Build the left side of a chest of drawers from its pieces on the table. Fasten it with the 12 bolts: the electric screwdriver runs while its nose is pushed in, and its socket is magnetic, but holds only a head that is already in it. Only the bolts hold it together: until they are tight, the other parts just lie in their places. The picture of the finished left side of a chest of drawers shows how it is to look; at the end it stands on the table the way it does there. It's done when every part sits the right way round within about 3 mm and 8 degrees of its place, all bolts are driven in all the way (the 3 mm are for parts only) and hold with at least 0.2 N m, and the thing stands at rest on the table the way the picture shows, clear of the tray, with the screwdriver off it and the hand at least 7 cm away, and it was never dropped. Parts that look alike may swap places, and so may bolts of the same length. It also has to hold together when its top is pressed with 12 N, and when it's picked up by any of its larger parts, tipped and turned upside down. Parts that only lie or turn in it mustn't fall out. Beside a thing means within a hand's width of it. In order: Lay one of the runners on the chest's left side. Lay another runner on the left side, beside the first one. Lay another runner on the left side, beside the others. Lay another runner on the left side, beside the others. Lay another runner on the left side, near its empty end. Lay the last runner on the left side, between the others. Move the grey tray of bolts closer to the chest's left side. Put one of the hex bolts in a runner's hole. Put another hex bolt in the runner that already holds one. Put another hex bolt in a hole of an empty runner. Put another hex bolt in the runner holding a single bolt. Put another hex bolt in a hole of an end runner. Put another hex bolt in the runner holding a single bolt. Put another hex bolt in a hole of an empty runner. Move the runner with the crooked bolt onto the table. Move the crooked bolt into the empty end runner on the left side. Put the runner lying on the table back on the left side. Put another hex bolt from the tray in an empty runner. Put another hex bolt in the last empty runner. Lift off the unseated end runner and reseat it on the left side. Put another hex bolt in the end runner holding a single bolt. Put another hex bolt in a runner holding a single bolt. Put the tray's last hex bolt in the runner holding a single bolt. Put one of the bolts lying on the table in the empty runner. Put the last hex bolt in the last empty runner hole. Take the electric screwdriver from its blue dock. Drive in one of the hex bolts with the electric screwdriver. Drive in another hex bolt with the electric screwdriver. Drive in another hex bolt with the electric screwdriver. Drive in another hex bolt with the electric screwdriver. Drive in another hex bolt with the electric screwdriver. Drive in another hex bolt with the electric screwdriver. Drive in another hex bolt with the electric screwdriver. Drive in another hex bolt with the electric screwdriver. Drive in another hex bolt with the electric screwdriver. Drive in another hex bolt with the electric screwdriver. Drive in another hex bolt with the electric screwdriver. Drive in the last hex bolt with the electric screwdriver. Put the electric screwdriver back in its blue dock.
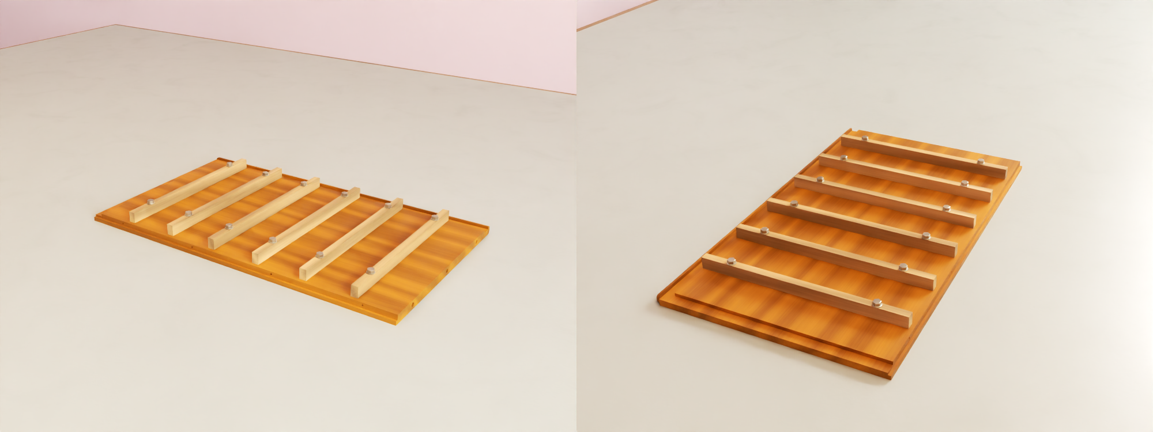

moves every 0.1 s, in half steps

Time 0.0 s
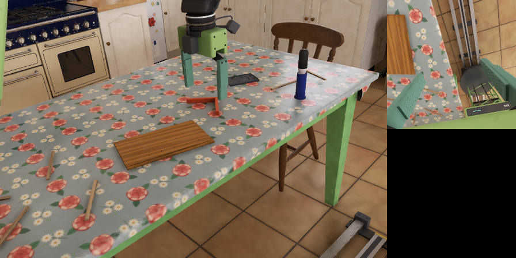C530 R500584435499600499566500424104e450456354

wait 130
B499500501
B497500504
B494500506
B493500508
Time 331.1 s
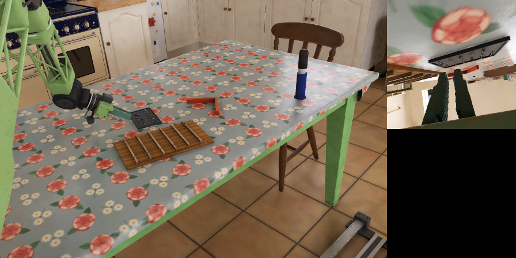C530 R430651539579556525469500595012e391519458

R506504501
R513508504
R522514509
R530514509
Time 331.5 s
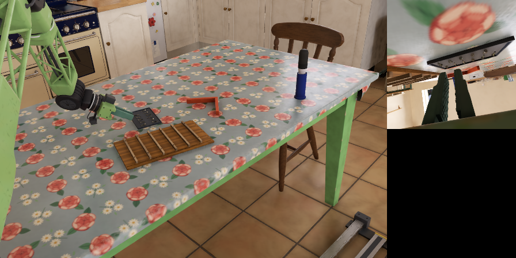C530 R433653540579556525470500595012e393520459

R532518509
R528518508500498500500
R521518505
R515512504
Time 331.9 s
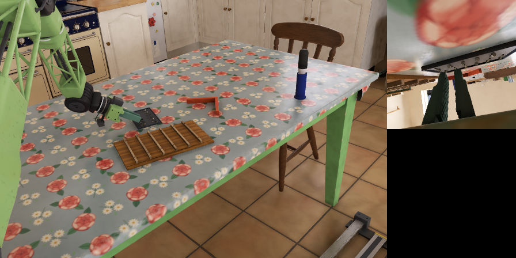C530 R439656541578556526469500595012e397523461

R509508503
R504506501
R502506500
R502508502
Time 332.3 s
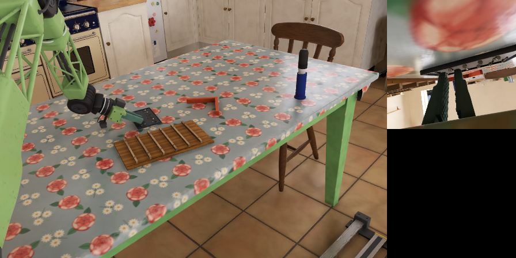C530 R440658542578556526469500595012e397525462

R502506502
R500504500
hold
R500502500
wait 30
R500502500500500500494
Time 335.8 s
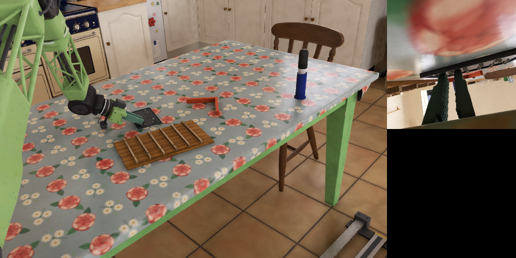C530 R440659542579556526469500595012e398525462

R500502500500500500494
R500502500500500500494
hold
hold
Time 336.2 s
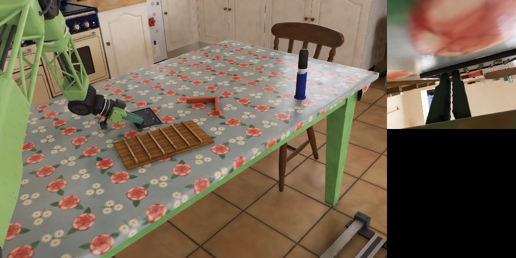C530 R440659542579556526469500595006e398525462

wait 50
R500502500500500500503
hold
hold
hold
hold
hold
hold
hold
hold
hold
hold
hold
hold
R500502500500500500495
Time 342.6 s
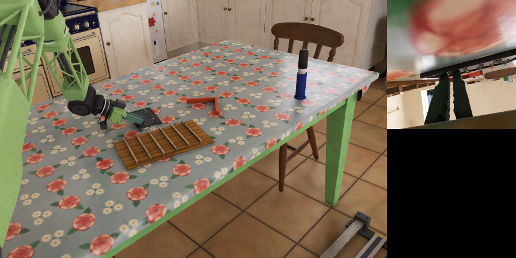C530 R440659542579556526469500595008e397526462

hold
R500502500500500502493
hold
hold
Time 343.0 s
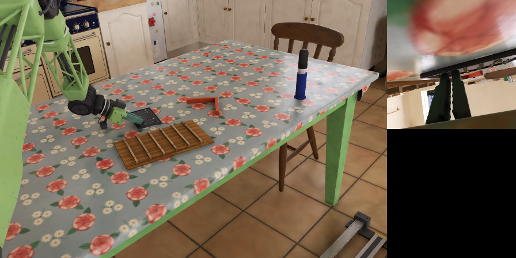C530 R440659542578556526469499595006e398525462

hold
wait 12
R500496502
R500490502
R502478500
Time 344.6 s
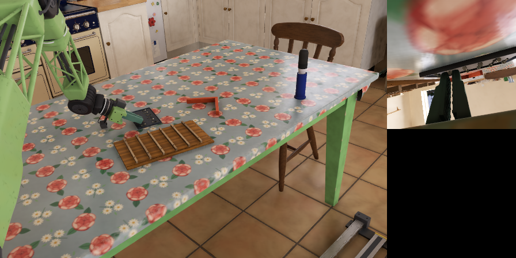C530 R440658542578556526469499595006e398525462

R501466496
R502462489497502507500
R503466479494502513500
R507474468493504521500
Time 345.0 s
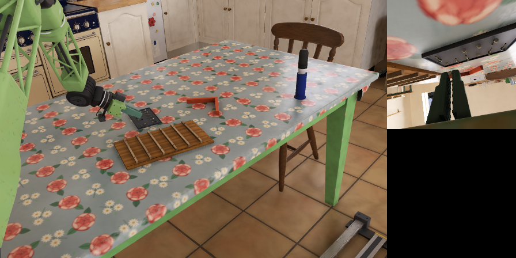C530 R441651540576560524469500595006e399517458

R509484456490506528500
R510492450489506534500
R508498446488506536500
R509498442486508539500
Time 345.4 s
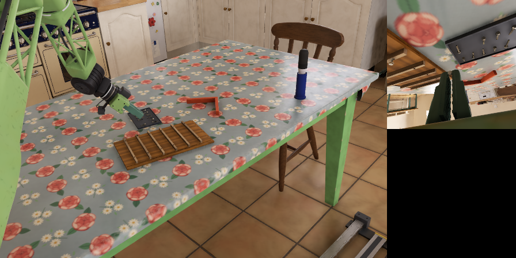C530 R443649530561577517473500596006e407505451

R511500442486508539500
R511500442486508539500
R509502442486506539500
R507502442486506539500
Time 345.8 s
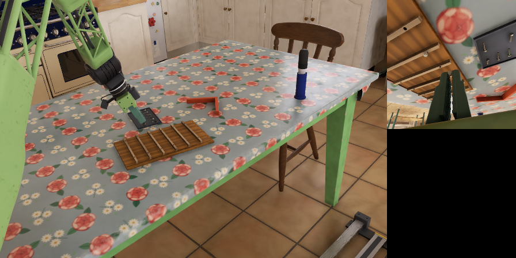C530 R445649517539592506478503597006e419497445

R509500442488508538500
R509500444488508538500
R511502444486506539500
R511500444486506539500
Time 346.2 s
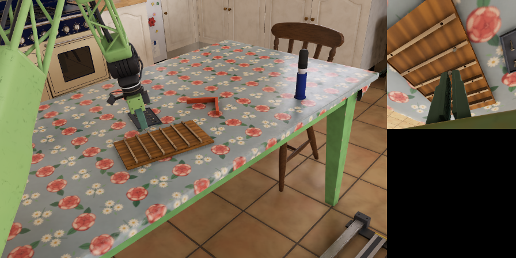C530 R447649505512599496481507598006e431492440

R509500444486506539500
R507500444486508541500
R505502444486508541500
R506500446486506539500
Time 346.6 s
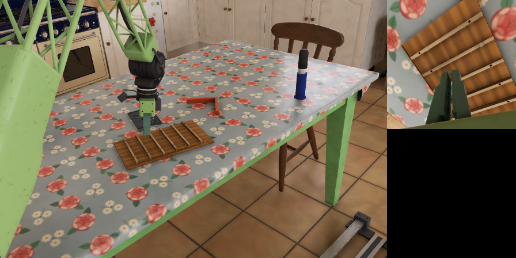C530 R448649493484598486484511598006e444491437

R504502447488506536500
R503506453489506532500
R502512463490504528500
R502518475493502519500
